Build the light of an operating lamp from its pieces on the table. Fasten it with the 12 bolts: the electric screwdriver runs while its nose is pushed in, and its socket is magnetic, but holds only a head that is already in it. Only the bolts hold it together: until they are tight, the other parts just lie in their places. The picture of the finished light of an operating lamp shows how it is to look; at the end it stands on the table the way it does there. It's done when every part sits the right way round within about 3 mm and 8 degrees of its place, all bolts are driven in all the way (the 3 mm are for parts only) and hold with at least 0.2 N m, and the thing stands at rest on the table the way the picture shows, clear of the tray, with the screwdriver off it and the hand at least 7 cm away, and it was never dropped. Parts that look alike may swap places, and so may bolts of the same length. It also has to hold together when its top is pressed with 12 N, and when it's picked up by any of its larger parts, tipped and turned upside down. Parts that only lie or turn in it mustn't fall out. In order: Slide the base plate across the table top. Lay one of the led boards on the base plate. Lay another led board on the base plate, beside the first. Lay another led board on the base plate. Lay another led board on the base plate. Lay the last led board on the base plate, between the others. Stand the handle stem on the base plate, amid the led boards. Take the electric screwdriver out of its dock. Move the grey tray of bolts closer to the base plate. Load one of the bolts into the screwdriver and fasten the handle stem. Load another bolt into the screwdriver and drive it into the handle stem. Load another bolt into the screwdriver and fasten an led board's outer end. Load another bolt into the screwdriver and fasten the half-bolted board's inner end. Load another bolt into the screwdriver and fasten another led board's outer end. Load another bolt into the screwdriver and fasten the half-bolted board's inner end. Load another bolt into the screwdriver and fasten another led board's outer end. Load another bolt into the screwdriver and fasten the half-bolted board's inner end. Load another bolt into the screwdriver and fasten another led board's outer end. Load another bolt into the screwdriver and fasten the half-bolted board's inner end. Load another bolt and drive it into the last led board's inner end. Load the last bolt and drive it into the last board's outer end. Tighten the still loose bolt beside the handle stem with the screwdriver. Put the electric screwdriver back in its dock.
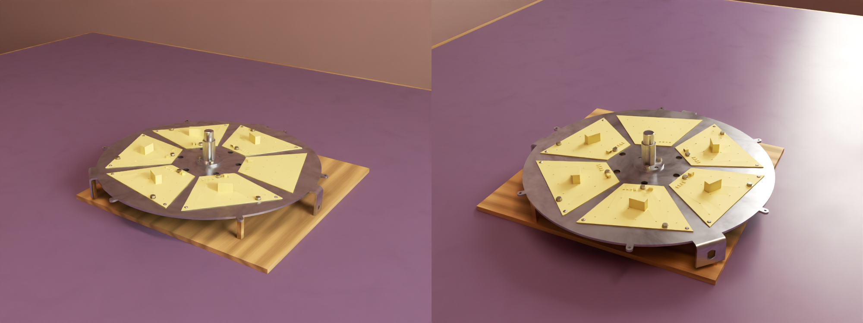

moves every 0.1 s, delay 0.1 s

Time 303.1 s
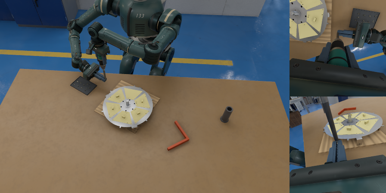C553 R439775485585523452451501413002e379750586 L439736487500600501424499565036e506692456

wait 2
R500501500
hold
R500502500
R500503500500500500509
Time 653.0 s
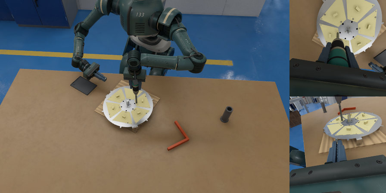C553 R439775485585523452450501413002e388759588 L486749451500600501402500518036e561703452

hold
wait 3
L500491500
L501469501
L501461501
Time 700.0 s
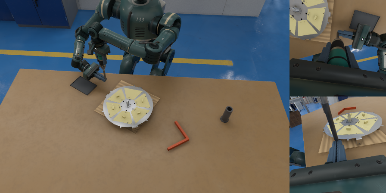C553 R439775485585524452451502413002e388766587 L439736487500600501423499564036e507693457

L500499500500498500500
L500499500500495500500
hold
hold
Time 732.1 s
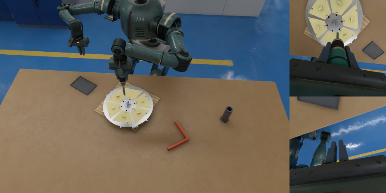C553 R398762531500600498402500518008e367726596 L472735456499600501402499519036e547698450

L546484501500502500500
L549485500500502500500
L549486499501503500500
L549485499
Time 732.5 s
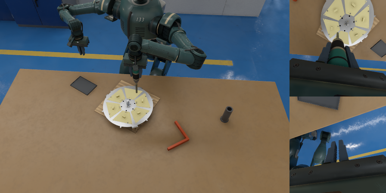C553 R398761531500600498402500518008e367726596 L492729456499600501403499523036e566698455

L546485500500502499500
L541487499500502499500
L533490499500502499500
L522493500
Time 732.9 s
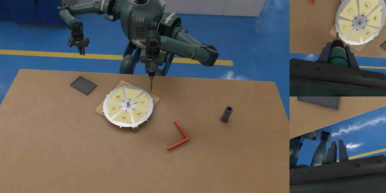C553 R398761531500600498402500518008e367726596 L511723455499600501403499525036e580700462

L512495501500501500500
hold
hold
hold
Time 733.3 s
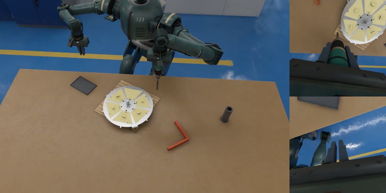C553 R398761531500600498402500518008e366726595 L515722455499600501404499527036e582701463

L500499500
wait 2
B499502500
B497506500
B494511500
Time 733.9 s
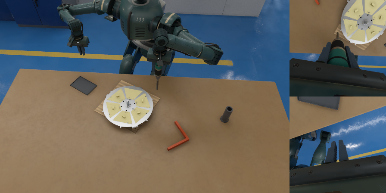C553 R399762531500600498402500518008e368726595 L516722455499600501404499527036e583701463

B491515500
B489518500
B488522500
B486525500
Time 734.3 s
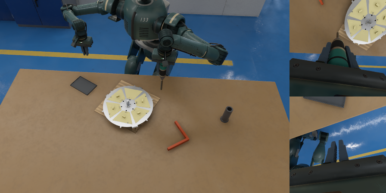C553 R406762530500600498402500518008e376726595 L524722455499600501404499527036e592701462

B484528500
B483531500
B482533501
B480535501
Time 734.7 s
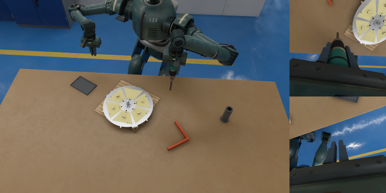C553 R421762529500600498402500518008e391726593 L538722454499600501404499527036e607701461

B479537500
B479538500
B478539500
B478539500
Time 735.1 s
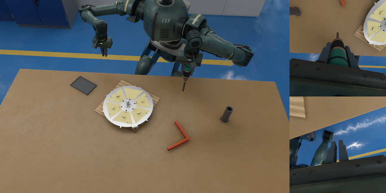C553 R439761527500600498402500517008e410726592 L556722452499600501404499526036e626701460

B478538500
B479537500
B479537500
B480536500
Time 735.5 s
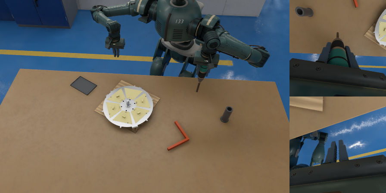C553 R458762526500600498402500518008e428726590 L575722451499600501404499527036e644701458

B481534501
B483531501
B484528500
B486525500
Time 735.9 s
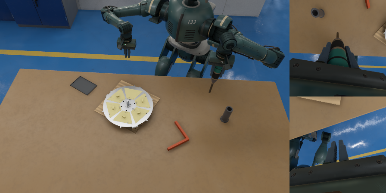C553 R474761524500600498402500517008e444726589 L592722449499600501404499526036e660701457

B487522500
B490519500
B492515500
B494511500
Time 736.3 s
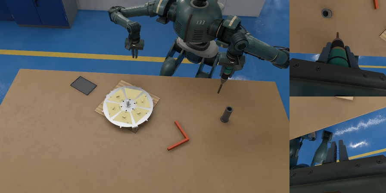C553 R484761523500600498402500517008e453726588 L602722448499600501404499526036e669701456

B496507500
hold
hold
hold
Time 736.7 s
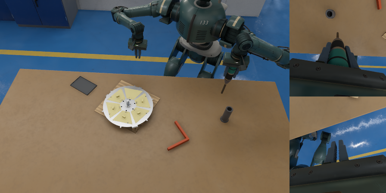C553 R487761523500600498402500517008e455726588 L605722448499600501404499526036e671701456

hold
hold
hold
hold
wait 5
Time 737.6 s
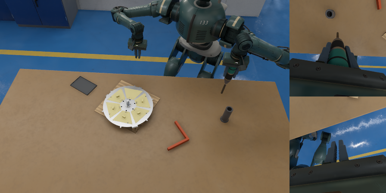C553 R487761523500600498402500517008e455726588 L605722448499600501404499526036e671701456

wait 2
L501499499
L503499495
L506499488e504498504
L510499478
L513499471e506498504
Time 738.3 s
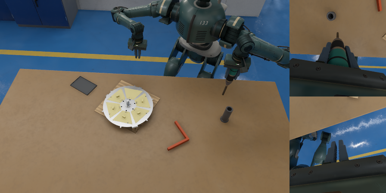C553 R487762523500600498402500517008e455727587 L607722443499600501404499526036e673701457

L516501467
L516506469
L512512476
L507517484
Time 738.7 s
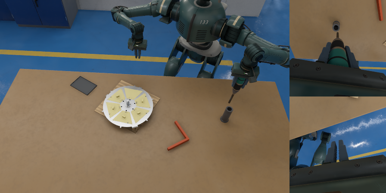C553 R487762523500600498402500517008e455726588 L613725430499600502404499526036e675702458

L503522493
L501527498
L500529500
L500530500
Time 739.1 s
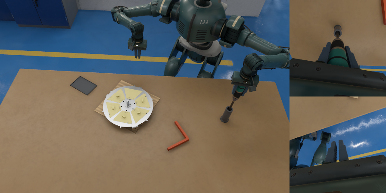C553 R487761523500600498402500517008e455726588 L614736428499600501404499526036e677705460

L500530501
L500529501
L500526501
L500520500
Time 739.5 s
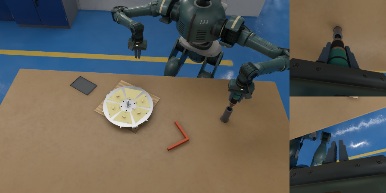C553 R487761523500600498402500517008e455726588 L614749428499600501404499526036e679708462

L500513500
L500506500
L500501500
hold
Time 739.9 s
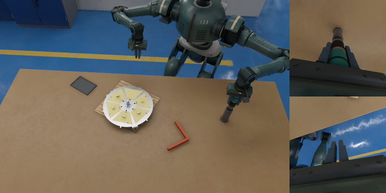C553 R487761523500600498402500517008e455726588 L614753428499600501404499526036e680709462

L499499500
hold
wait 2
L500501500
L500503500
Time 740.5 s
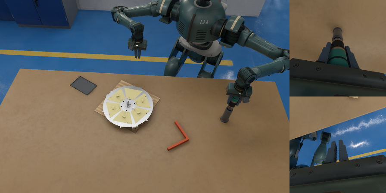C553 R487761523500600498402500517008e455726588 L614753428499600501404499526036e680709462

L501504500
L501504500
L500505500
L499505500
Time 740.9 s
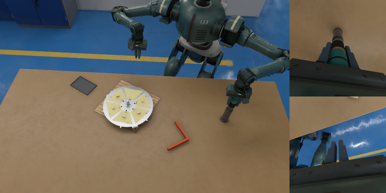C553 R487761523500600498402500517008e455726588 L614756428499600501404499526036e680709462

L500505500
L500499500500500500500
hold
hold
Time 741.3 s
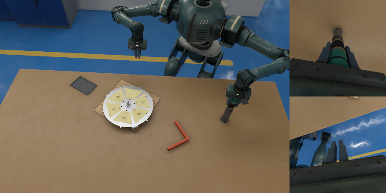C553 R487762523500600498402500517008e455726588 L614757428499600502404499526036e680709462

hold
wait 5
L500500499499500500522
hold
hold
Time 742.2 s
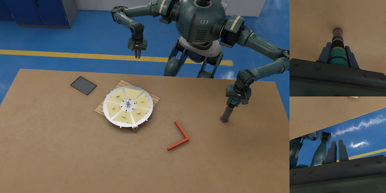C553 R487761523500600498402500517008e455726588 L614757428499600501404499526041e680709462

L500500500
hold
hold
hold
hold
